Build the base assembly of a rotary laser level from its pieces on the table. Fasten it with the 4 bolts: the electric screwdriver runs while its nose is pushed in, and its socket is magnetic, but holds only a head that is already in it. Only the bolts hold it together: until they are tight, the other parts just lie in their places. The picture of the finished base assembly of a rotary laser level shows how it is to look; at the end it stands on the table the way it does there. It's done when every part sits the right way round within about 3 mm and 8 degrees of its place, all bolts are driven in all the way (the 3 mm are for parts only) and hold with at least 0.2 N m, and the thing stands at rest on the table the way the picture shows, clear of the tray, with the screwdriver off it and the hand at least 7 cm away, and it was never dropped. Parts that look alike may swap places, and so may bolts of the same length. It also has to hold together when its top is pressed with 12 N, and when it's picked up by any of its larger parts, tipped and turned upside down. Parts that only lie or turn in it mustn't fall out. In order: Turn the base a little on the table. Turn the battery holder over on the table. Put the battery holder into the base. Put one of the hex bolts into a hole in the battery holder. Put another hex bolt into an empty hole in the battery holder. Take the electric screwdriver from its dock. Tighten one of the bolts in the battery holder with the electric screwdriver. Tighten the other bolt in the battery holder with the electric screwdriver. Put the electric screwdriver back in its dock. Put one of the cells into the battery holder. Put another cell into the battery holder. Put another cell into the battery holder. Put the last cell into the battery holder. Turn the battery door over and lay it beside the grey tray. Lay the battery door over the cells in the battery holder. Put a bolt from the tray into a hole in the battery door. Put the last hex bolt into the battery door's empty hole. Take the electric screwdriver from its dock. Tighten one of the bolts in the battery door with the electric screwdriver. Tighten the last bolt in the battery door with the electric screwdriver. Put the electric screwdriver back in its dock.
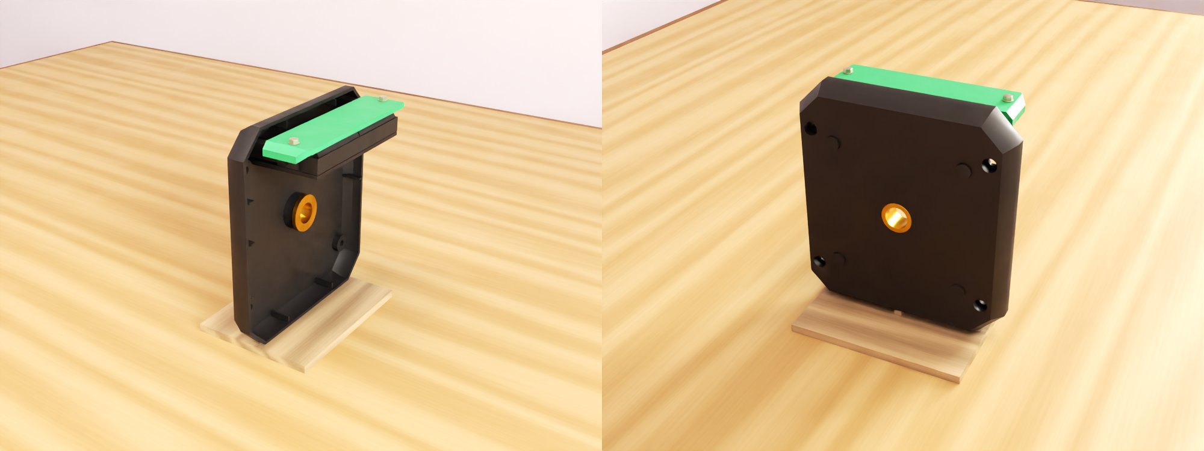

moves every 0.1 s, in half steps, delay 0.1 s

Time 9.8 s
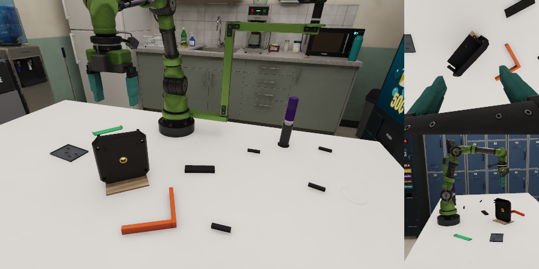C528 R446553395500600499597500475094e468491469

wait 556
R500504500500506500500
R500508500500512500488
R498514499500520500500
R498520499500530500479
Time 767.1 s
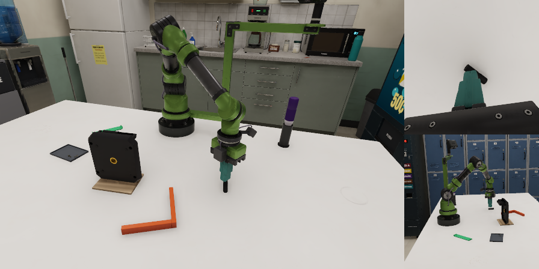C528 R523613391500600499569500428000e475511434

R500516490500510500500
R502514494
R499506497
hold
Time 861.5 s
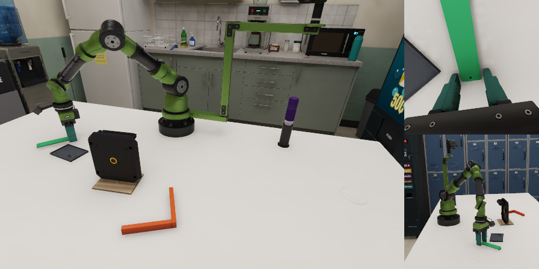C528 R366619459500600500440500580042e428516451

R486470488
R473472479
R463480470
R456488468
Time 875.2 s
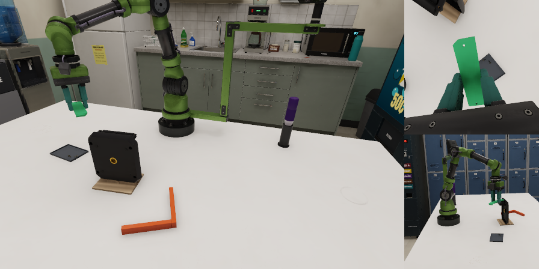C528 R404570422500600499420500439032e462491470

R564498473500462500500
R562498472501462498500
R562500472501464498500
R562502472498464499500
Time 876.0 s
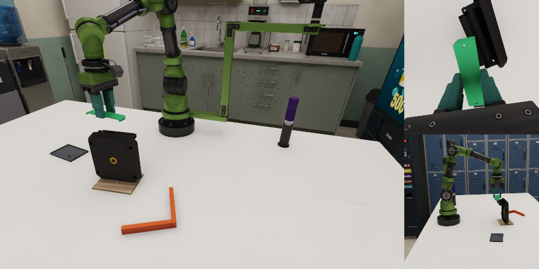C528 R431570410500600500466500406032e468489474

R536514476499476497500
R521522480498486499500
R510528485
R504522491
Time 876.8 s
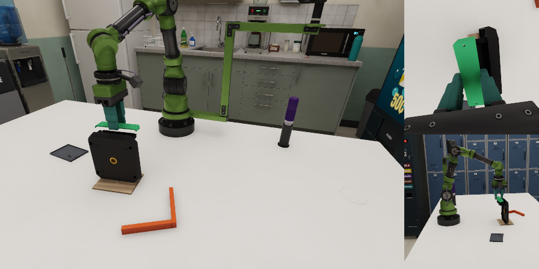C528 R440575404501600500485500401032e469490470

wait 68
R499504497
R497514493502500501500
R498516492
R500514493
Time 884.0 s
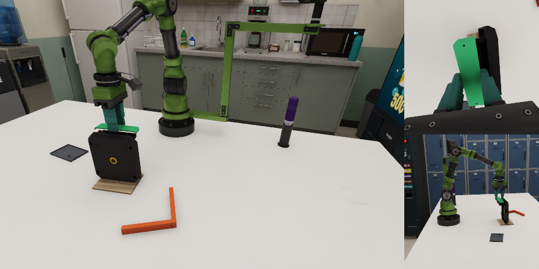C528 R440577403501600500485501401032e468491469

R501510496
R499508497
R499506497
hold
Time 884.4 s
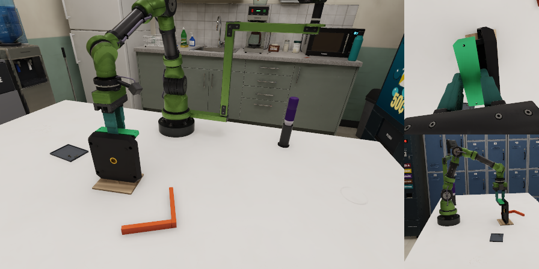C528 R440579402501600500485500401032e468491467

R500502500
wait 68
R500502500500500500514
R500502500500500500503
hold
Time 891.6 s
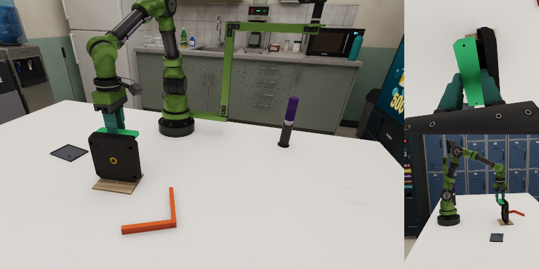C528 R440580402501600500485500401037e468491467

R500498500493500500500
R501496503484500502494
R501494503476500503500
R502494501471500504500
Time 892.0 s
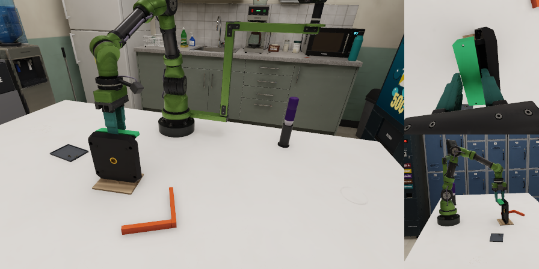C528 R440579402500600493485493401035e468490470

R502494501469500506500
R502496501469500506496
R499498502472500503500
R499498502477500501500
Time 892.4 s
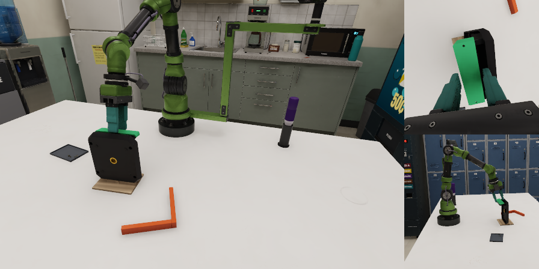C528 R440578402496595468485468407040e471488483

R499498497489500502506
R499500494
R499500494500500500500
R499500494
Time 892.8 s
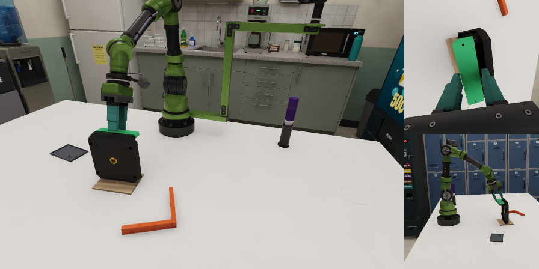C528 R440578402495593463486463408036e471488485

hold
R499500497
hold
hold
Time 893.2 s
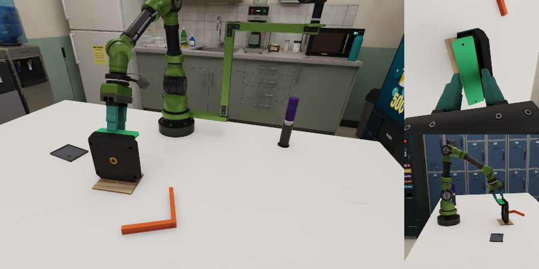C528 R440578401495593463486463408036e471488484

hold
hold
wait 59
R501500503499500502500
R501500506501502503500
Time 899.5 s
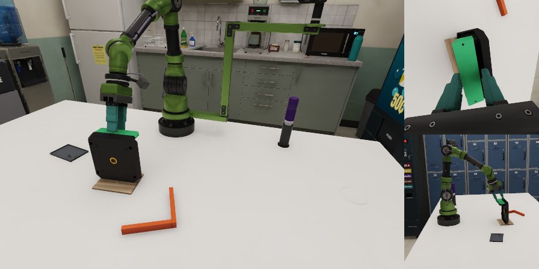C528 R440578401495593463486463408036e471488484

hold
R501500498
hold
R501500496
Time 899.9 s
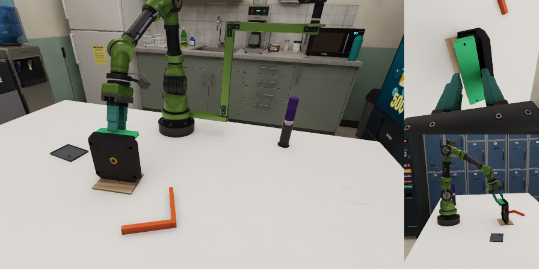C528 R440578402494593463485463408036e471488485

hold
hold
hold
hold
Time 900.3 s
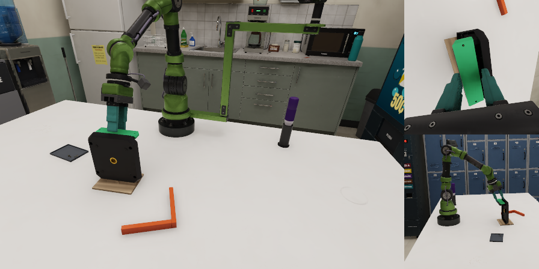C528 R440578401494593463485463408036e471488485

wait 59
R499500502
R499502504499500502500
hold
hold
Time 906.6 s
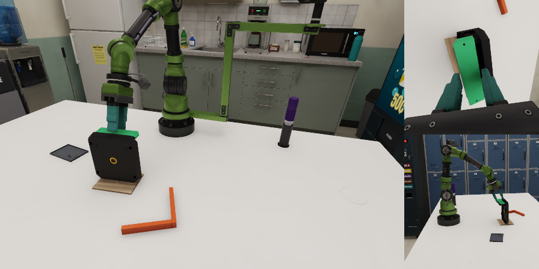C528 R440578402493593463486462409036e471488485

hold
R499500497
hold
R499500497
R499500497
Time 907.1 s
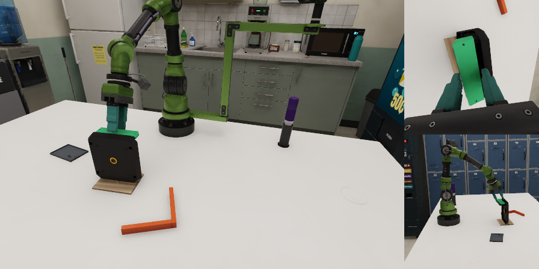C528 R440578401493593463486462409036e471488485

hold
hold
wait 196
R501496503
R503486509
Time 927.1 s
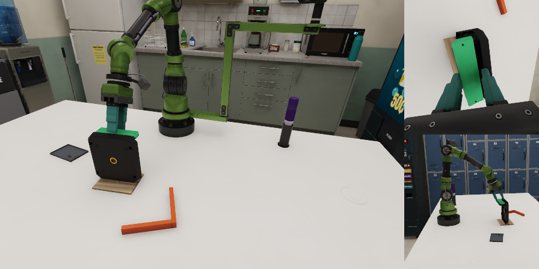C528 R440578401493593463486462409036e471488485

R502478516500496500500
R494470515501488498500
R487472513503482499500
R479484510504472501500
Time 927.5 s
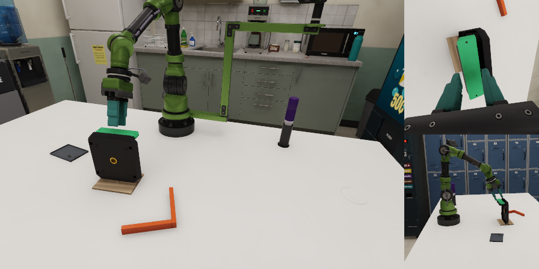C528 R439574404495593463489463408036e472488489

R472496510504466501500
R470502509504464501500
R469504510504462501500
R469502510506462502500
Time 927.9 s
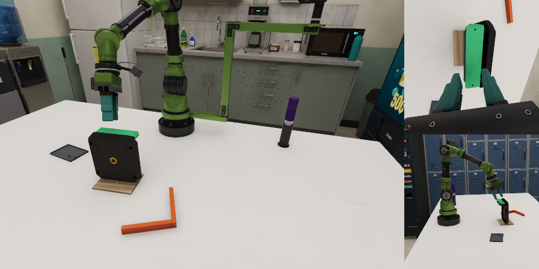C528 R433572406504594466514466407036e470488484

R469500510506462502494
R471502511506462502500
R471504511504464501500
R471504511503464502500
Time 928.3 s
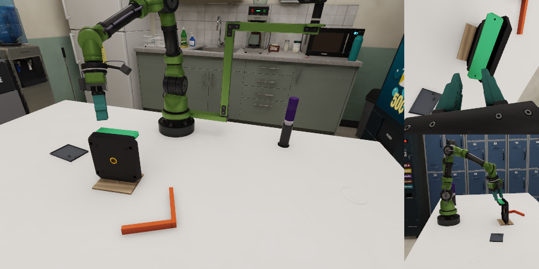C528 R427572408512595473540470414030e467489478

R473504511505464503500
R473506511505462503500
R472508510504462505500
R472510510502464504503
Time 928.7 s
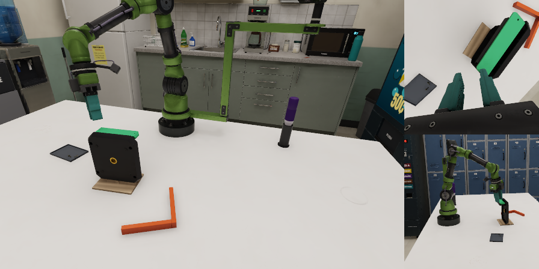C528 R420573411517596480563474427030e463490472

R472512510502464504500
R472514510504462505500
R472516510504462505500
R473518511502464504503
